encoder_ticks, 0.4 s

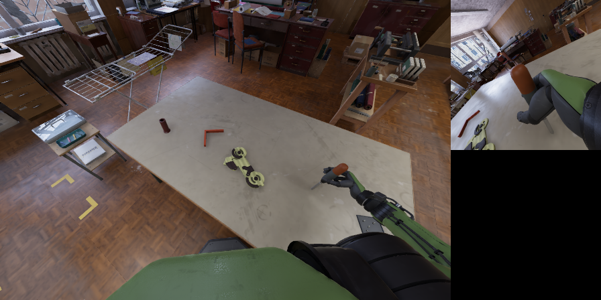R joints -29 60 69 36 133, 393 -490 912, 54 75 -39, 79 -61 -8, 34, tips 15 22 124, 23 71 125, 6 71 125, -10 42 59. Torso joints 785. Base. Head -5 54. Camera 123 -7 1531, 59 -5 -81, -9 -100 0
1714,2726,2831,2463,3563,34,15,22,124,23,71,125,6,71,125,-10,42,59,785,0,0,2048,1992,2661

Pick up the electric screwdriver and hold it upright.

1702,2739,2851,2437,3555,34,15,21,124,23,71,125,6,71,124,-10,42,59,785,0,0,2048,1992,2661
